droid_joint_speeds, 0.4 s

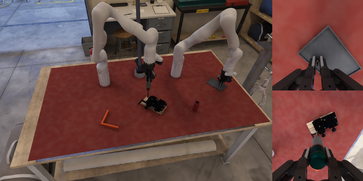R joints 24 22 -30 86 11 73 54, 374 -13 284, 1 1 -100, 94 34 2, 33. L joints -41 40 26 116 -33 32 100, 269 674 31, 0 0 -100, -17 -99 0, 8. Camera 1264 -256 1093, -69 12 -71, 17 98 0

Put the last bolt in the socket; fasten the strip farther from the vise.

[0.00, 0.00, 0.00, 0.00, 0.00, 0.00, 0.00, 1.00, 0.04, -0.02, -0.01, 0.05, -0.01, -0.04, -0.03, 0.93]
